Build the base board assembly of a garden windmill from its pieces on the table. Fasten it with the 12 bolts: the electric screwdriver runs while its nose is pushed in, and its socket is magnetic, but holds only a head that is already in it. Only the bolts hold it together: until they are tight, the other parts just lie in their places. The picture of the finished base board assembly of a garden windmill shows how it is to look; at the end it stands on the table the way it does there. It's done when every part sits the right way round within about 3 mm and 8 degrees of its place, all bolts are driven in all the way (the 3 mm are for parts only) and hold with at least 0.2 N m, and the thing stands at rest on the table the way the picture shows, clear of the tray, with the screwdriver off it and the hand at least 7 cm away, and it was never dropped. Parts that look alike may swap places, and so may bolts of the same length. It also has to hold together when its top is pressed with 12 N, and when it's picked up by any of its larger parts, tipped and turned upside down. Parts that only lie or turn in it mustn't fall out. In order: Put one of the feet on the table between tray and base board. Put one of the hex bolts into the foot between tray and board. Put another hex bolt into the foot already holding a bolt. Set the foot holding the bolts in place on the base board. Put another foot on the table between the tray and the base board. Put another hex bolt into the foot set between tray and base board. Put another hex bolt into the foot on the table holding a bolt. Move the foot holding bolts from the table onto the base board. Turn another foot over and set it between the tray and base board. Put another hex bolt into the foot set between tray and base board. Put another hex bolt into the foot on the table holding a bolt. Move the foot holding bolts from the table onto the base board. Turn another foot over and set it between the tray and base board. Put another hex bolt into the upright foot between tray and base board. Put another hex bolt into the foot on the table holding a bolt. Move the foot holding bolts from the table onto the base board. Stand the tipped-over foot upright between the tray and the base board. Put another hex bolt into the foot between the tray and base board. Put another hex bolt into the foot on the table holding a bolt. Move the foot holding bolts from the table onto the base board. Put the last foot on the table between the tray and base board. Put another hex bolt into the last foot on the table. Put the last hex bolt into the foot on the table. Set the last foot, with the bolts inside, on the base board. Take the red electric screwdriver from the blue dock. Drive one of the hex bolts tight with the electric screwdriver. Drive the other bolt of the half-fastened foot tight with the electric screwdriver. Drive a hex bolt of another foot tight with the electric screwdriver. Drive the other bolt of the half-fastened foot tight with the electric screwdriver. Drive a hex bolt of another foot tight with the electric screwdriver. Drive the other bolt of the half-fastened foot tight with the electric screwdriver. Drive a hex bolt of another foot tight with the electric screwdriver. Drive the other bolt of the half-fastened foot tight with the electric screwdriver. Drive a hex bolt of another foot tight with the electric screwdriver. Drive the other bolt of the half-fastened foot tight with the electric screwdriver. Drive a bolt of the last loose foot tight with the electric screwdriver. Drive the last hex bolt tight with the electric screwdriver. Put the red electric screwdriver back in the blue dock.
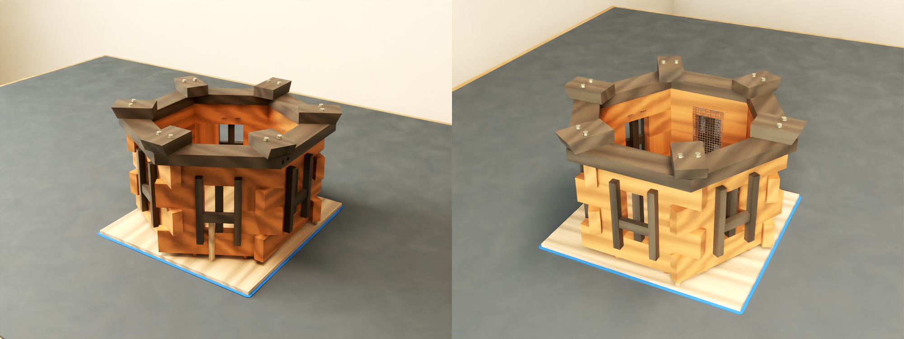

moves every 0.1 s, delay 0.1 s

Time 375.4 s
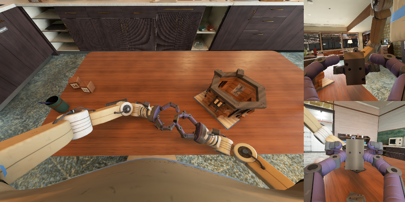C555 R532602295414467538542497591027t500479645i500522646e611595221 L529598298585463462461504408050t500534632i500467632e432587285 E500555

L489503503
R499499499 L479507507500500501500
L469511511502500502500t500498498i500503498
R502500498 L460512516509500509500t500498499i500504499
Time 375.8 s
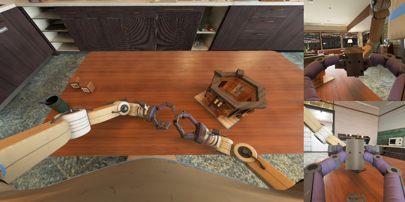C555 R532602295414467538542497591027t500479645i500522646e611595221 L521601301586465462461504408049t500533631i500467632e428586286 E500555

R504502498 L456511518516501517500t500495499i500508498
R503504501498500495500 L454510519519502522500t500493498i500511496
R500507507496500489500 L453509519521503524500t500493497
R495509513493500484500i500463481 L454508517521503523500t500498500i500500501
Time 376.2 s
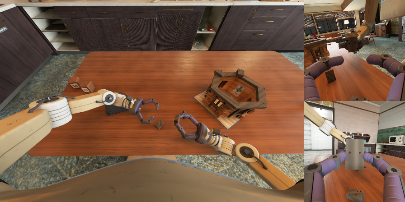C555 R533605297412474539541497591027t500479645i500522646e614594221 L503607309590500456456516411031t500526629i500478628e412571294 E500555

R490510518492500481500 L454508517521504523500t500499502i500498503e474447515
R487511521491499478500 L454509517520505524500t500500501i500501501
R487511522490499477500 L453509519520506524500t500497499i500507498
R487511523490500477500 L454509519519507524500t500494497i500512495
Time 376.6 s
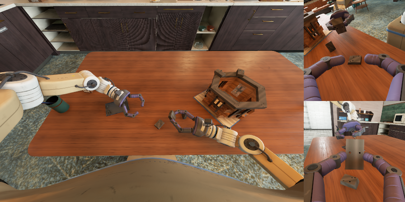C555 R528610305408506539539496592027t500479645i500522646e616593229 L484612317581541457445524420029t500524629i500479629e403551299 E500555

R487511523490501477500 L454509519520508524500t500494498i500510497
R487511523491500477500 L456510518519509524500t500494499i500508498
R486510524491500477500 L456510518519509525500t500496500i500504500
R486510525490500477500 L456510517518509525500t500495499i500505499
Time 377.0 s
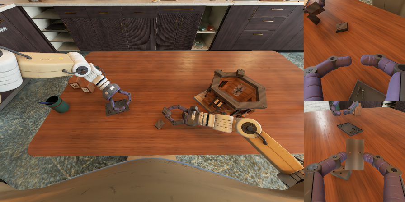C555 R522616316415539537538496592027t500479645i500522646e614594246 L464618325557575466429523433011t500517628i500489626e404534301 E500555

R487511523490500477500t500525489 L456511515518510525500t500496500i500504500e512480503
R487511523490500476500e471487565 L456512516517511526500t500495499i500505499e513491504
R486511522491500477500 L457512516516511526500t500497500i500503500e514498505
R486512522491500477500e461479565 L458514516515511526500t500496500i500504500e514503505
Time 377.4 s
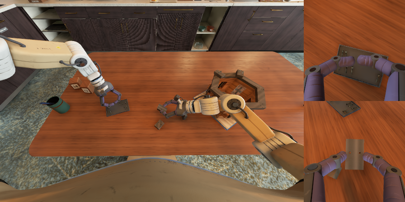C555 R515625327435571528537497593027t500479645i500522646e602591270 L442626334518597483414508450000t500511627i500495626e407531302 E500555

R487510522491499478500e460469562 L460512516514511526500t500500503i500495505e515504505
R491515516493500482500 L467520512511509523500e514515505
R494512512496500488500e474483524 L477520510508507517500
R497513504 L487522504505504510500e511519504
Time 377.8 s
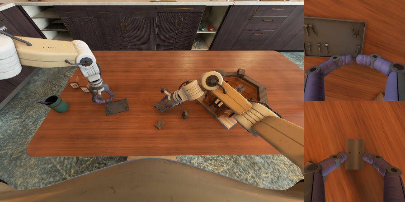C555 R512629332452585521536498593027t500479645i500522646e589579288 L430630338491600495409490460005t500511630i500490630e412530303 E500555

R498506501 L496514501
R500507497 L500512497i500499500
R500499499500500500500 L501502499
L501500498
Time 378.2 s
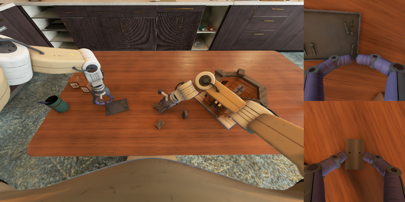C555 R512632333453586520536498593027t500479645i500522646e588580288 L428635339488599497409488461006t500512630i500489630e412535303 E500555

R500498499
hold
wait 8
R500499499
R500502499
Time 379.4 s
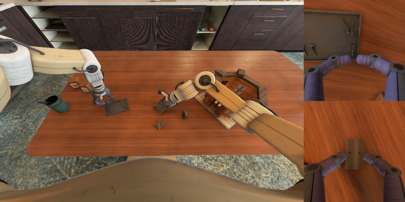C555 R512632333453586520536498593027t500479645i500522646e588580288 L428636339488599498409488461006t500512630i500489630e412535303 E500555

R500505498500500499500
R500508498500500498500
R500510499
R500510499
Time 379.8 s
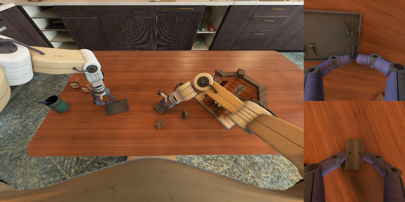C555 R511636333455587520536497593027t500479645i500522646e587581288 L428636339488599498409488461006t500512630i500489630e412535303 E500555

R500507499
hold
hold
hold
hold
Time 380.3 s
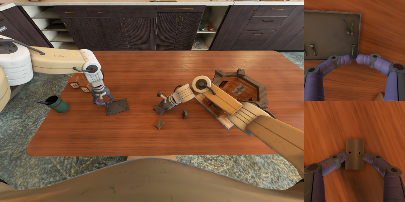C555 R511637333455587520536497593027t500479645i500522646e587582287 L428636339488599498409488461006t500512630i500489630e412535303 E500555

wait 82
Rt500517494i500474489 L501498499
Rt500504499i500493498 L504498500500500499500
R500498499t500498500i500501500 L508498501501500497500
R500491499t500497500i500503500 L514498503502500495500
R500481498501500499500t500494500i500506500 L520498505503500493500
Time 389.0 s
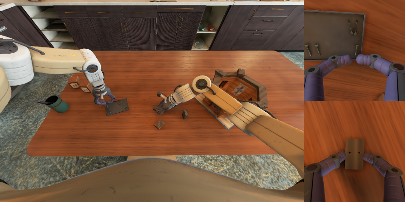C555 R511636333455587520536497593032t500476646i500524646e587581288 L432635340492600499408492461006t500512630i500489630e412535303 E500555

R503467497501497498500t500491500i500509500e503477513 L526497507504501491500
R507457496502493496500t500493500i500507500e509462521 L528497507505501490500
R513450495504487493500e512449526 L527497507505500491500
R517450493505483491500e512444525 L520500505503500493500
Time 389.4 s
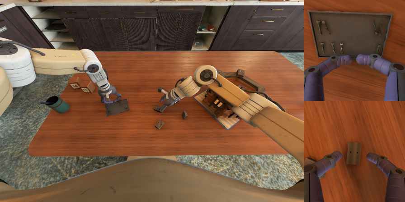C555 R514622332458588520527491596048t500467646i500532646e590569295 L443636344504600504408506461006t500512630i500489630e412537303 E500555

R520447494505481490500i500500501e512438522 L514498504502500494500
R523447493504480489500 L508499501502500496500
R525449492503479489500 L504498500
R529449491503478489500 L502498499
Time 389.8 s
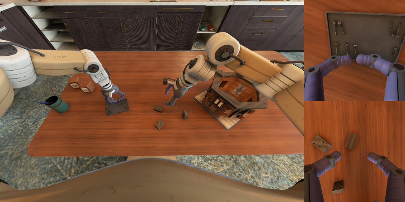C555 R524598329467593516494481598048t500467646i500532647e596543301 L447635345510599507409512461006t500512630i500489630e411537303 E500555

R534455488503477490500
R539461486503476489500e521444487
R545475483502476489500e524453482
R550484482501476490500e528461477
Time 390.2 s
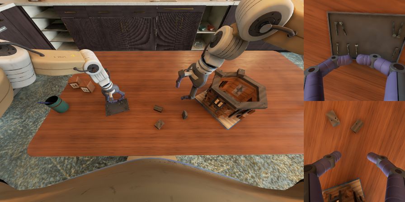C555 R539586323475596512464480591048t500467646i500532647e605521296 L447635345510599507409512461006t500512630i500489630e411537303 E500555

R553492481501477491500e530469473
R554498481500478491500e528474471
R553499481499478492500e524477471
R552501481499478492500e521480472
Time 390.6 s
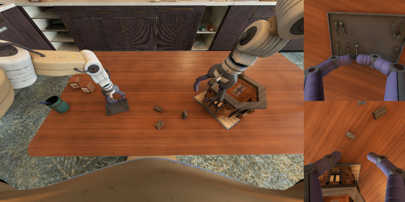C555 R561585316484598507435484574048t500467646i500532647e617510284 L447636345510599507409512461006t500512630i500489630e411538303 E500555

R549509482499477491500e516487477
R545518483499476491500e512495484
R538527486498477492500
R530531489498480493500
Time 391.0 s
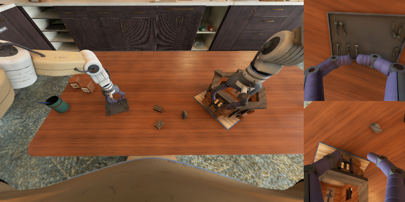C555 R582595309495600501411495546048t500467646i500532647e624509276 L447636346510599507409512461006t500512630i500489630e411538303 E500555

R518526493498486495500
R509516495499492497500
R503506497500496498500
hold
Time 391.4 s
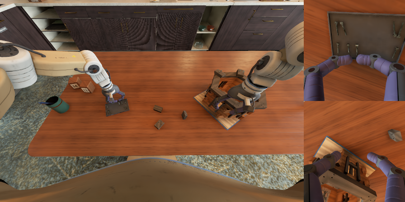C555 R586601307498600499407499536048t500467646i500532647e625513277 L447636346510599507409512461006t500512630i500489630e411538303 E500555

hold
hold
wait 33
L499503498
L499510497500501500500
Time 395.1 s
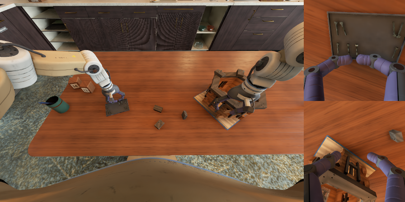C555 R586601307499600499407499536048t500467646i500532647e625513277 L447636346510599507409512461006t500512630i500489630e411538303 E500555

L499514496
L500514497500501500500
L500512497
L500509499
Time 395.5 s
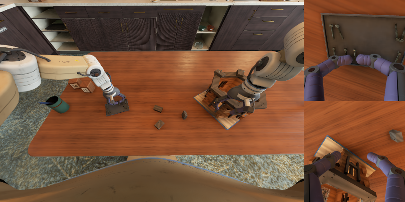C555 R586601307499600499407499536048t500467646i500532647e625513277 L447642345510599506408512463006t500512630i500489630e412542303 E500555

L500505499
hold
hold
hold
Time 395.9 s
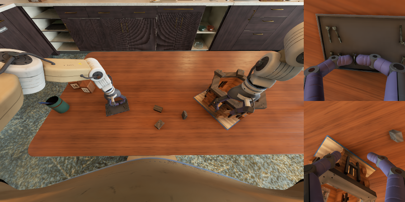C555 R586601307499600499407499536048t500467646i500532647e625513277 L447644345510599506408512463006t500511629i500489630e413543303 E500555

Lt500501501
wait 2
Lt500501502
Lt500496501i500505500
hold
Lt500496500i500505500
Lt500499500i500502500
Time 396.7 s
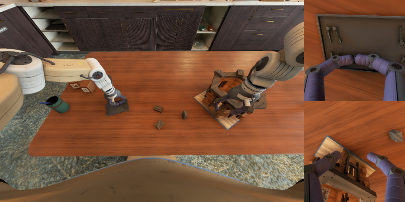C555 R586601307499600499407499535048t500467646i500532647e625513277 L447644345510599506408512463000t500507630i500493631e413543303 E500555

L499499499t500500499i500503498
Lt500499499i500505497
hold
Lt500497499
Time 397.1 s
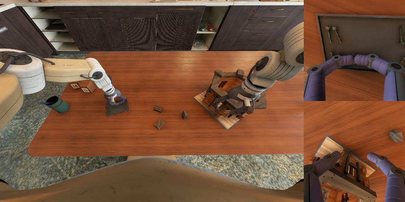C555 R586601307499600499407499535048t500467646i500532647e625513277 L447644345510599506408512463000t500508629i500494630e413543303 E500555

Lt500497498i500505497
Lt500496498i500506497
L499500499i500507496
hold
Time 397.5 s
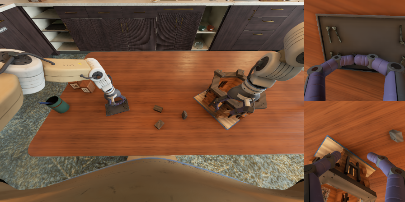C555 R586601307499600499407499535048t500467646i500532647e625513277 L447644345510599506408512463000t500508629i500494630e413544303 E500555

hold
hold
hold
Le496521496
L500499499
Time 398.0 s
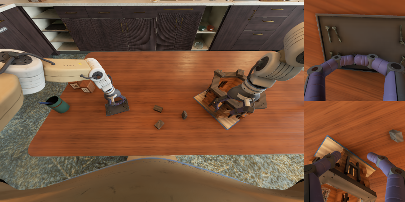C555 R586601307499600499407499536048t500467646i500532647e625513277 L447644345510599507408512463000t500507629i500494630e412546303 E500555

L498494497
L499487498
L500484498t500496497
L500484498
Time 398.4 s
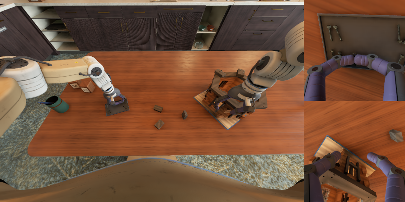C555 R586601307499600499407499535048t500467646i500532647e625512277 L447641345510599507408512463000t500507629i500494630e410546302 E500555

hold
L499495499
hold
hold
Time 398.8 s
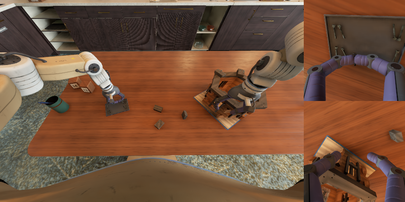C555 R586601307499600499407499536048t500467646i500532647e625512277 L447638345510599507408512463000t500507629i500494630e409544302 E500555

hold
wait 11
L500496498
L500493498
L502490498
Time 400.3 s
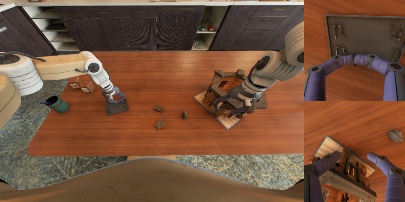C555 R586601307499600499407499536048t500467646i500532647e625512277 L447636344510599507408512463000t500507629i500494630e409544302 E500555

L505489498500498499500
L508490498501493496500
L511492498502489494500
L514495498502487493500
